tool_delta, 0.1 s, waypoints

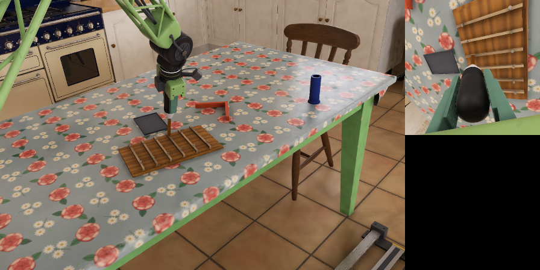R -139 486 1031, -15 93 33, 41 36 -84, 36. Base. Camera 633, -4 50 87, 100 7 0

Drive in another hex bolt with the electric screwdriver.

R505491487498500500464 B500500500
